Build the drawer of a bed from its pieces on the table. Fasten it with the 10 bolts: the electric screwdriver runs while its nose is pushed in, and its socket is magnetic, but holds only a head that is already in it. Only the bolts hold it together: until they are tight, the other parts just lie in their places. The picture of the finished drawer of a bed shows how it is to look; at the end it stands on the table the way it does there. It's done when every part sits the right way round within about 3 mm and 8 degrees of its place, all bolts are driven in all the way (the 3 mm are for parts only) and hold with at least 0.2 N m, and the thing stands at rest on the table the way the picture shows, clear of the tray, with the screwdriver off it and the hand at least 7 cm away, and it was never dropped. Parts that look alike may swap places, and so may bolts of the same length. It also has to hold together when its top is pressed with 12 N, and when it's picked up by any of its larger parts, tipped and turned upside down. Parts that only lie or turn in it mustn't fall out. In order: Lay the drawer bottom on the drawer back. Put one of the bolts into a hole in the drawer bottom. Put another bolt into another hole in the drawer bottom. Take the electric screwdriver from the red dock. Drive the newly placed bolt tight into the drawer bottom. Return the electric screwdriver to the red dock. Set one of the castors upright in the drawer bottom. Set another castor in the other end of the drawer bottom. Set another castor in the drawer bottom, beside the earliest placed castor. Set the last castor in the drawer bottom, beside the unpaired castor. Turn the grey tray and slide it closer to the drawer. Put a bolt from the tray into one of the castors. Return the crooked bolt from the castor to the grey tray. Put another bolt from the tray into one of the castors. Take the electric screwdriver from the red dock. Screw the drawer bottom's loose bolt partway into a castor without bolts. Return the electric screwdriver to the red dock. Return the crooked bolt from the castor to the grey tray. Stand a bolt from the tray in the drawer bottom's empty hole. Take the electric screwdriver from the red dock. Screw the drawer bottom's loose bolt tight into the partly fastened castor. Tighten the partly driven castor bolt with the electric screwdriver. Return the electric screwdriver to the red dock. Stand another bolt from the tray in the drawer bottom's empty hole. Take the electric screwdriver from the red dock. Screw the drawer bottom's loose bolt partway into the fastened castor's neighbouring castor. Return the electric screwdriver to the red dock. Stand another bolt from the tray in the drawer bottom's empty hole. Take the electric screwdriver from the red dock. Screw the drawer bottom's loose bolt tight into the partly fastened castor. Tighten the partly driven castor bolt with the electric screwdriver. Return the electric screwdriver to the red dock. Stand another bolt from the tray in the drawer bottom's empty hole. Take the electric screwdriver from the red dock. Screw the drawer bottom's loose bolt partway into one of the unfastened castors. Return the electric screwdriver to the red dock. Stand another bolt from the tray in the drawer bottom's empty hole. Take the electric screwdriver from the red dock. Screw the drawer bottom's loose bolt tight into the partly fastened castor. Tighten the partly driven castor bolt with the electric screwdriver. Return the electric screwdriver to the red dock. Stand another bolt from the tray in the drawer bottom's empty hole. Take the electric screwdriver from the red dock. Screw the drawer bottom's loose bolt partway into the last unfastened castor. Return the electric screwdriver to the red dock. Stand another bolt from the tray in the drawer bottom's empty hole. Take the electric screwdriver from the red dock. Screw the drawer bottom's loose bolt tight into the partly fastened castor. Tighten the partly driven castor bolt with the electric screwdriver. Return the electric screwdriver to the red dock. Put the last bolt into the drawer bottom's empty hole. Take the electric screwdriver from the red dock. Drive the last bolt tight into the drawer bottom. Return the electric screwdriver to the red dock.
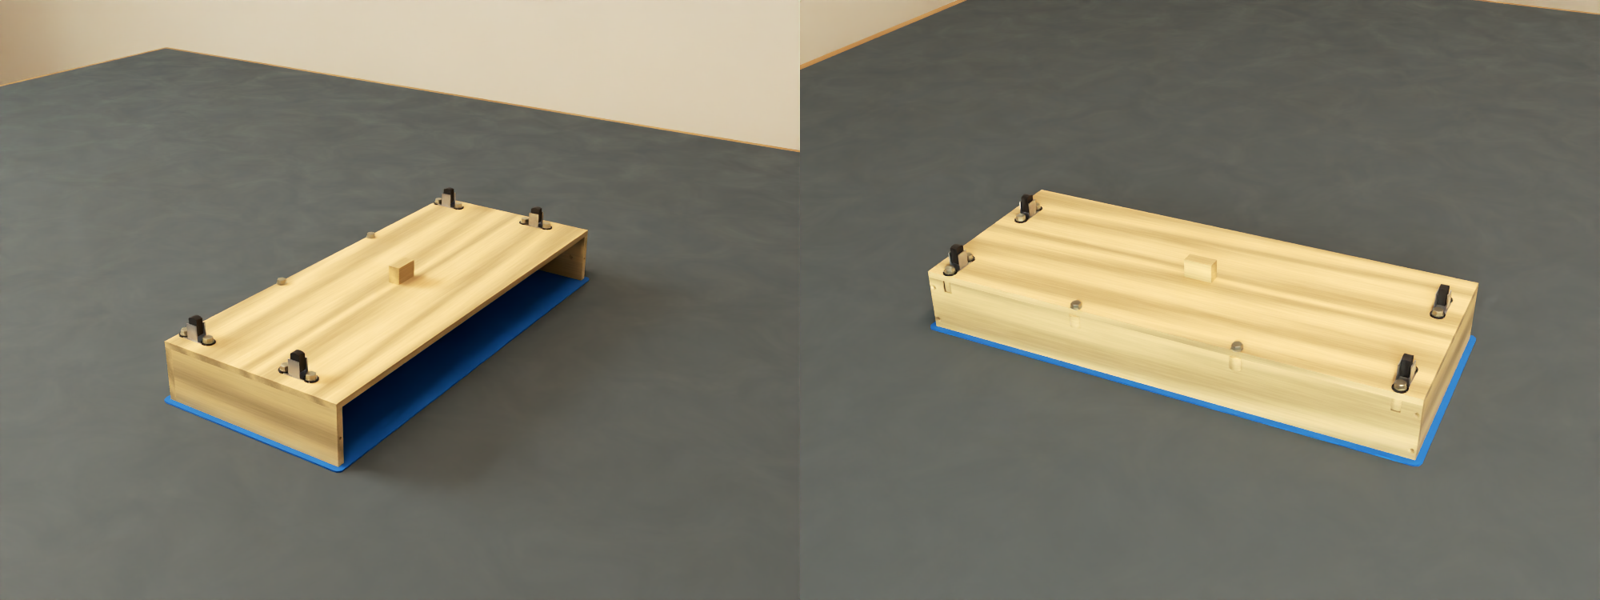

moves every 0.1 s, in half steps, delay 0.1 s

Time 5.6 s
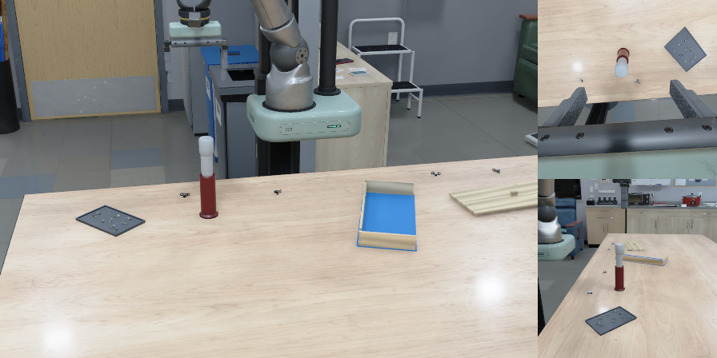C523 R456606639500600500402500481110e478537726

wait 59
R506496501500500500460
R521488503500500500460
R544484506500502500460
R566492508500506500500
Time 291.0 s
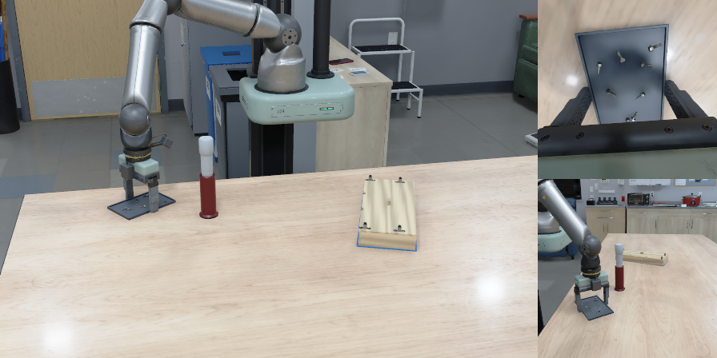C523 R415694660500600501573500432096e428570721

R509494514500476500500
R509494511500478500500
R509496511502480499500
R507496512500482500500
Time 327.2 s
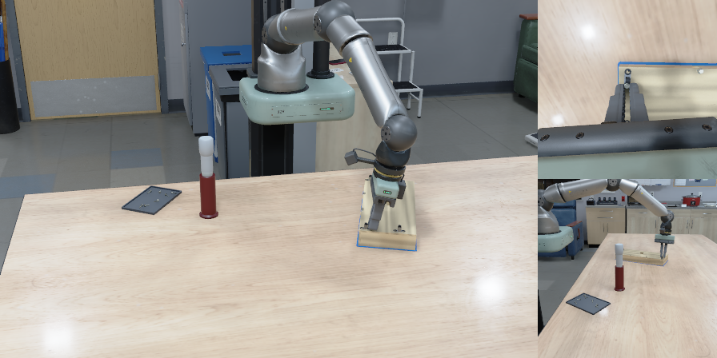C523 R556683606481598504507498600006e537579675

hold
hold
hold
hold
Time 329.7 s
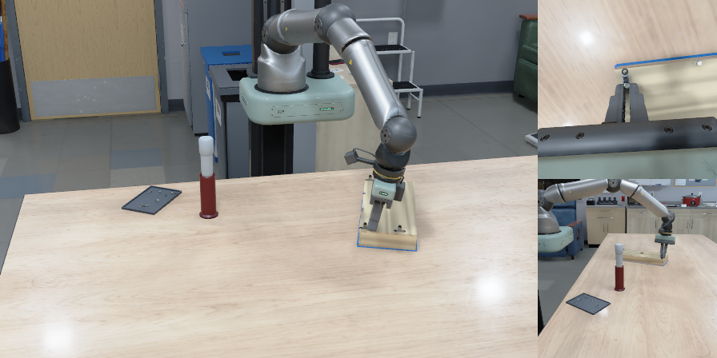C523 R555684606482598508526497597006e538581675

R499502498500512500500
hold
hold
R500502500500498500515
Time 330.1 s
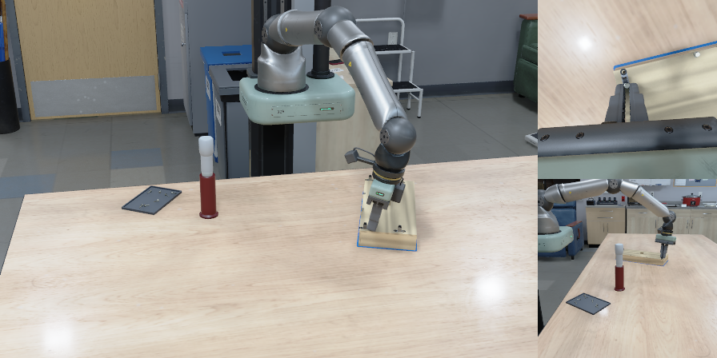C523 R555684606482598509531497595006e538582675

R500502500500498500505
hold
hold
hold
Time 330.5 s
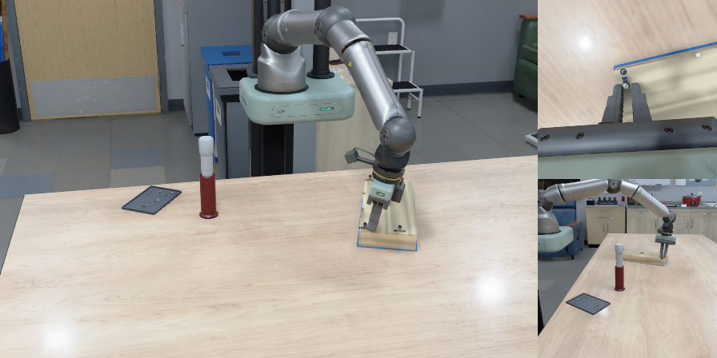C523 R555684606482598508530497595011e538582675

hold
hold
hold
hold
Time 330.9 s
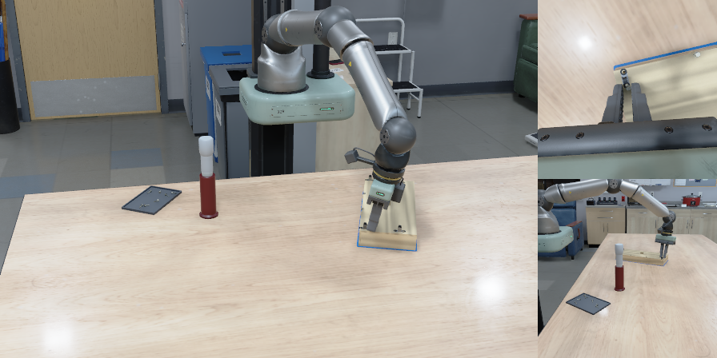C523 R555684606482598508530497595011e538582675

hold
hold
hold
hold
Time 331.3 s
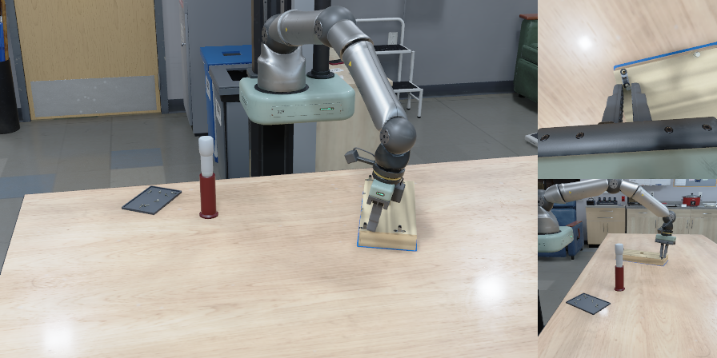C523 R555684606482598508530497595011e538582675

hold
hold
hold
hold
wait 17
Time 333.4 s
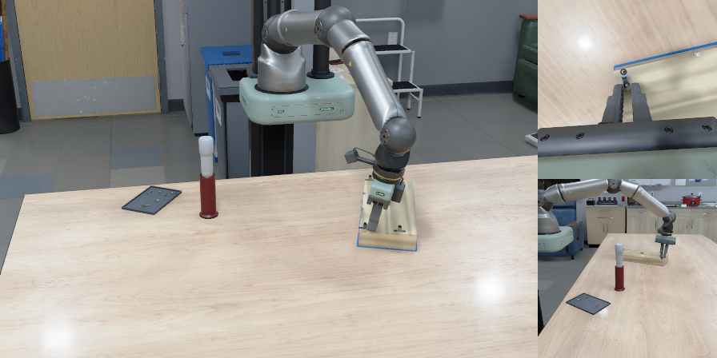C523 R555684606482598508530497595011e538582675

hold
hold
hold
hold
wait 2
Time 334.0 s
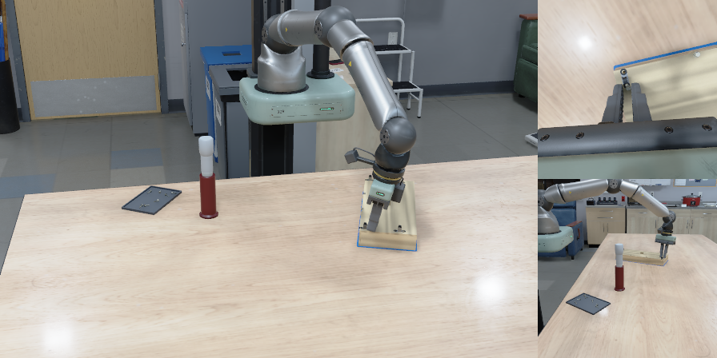C523 R555684606482598508530497595011e538582675

hold
hold
hold
hold
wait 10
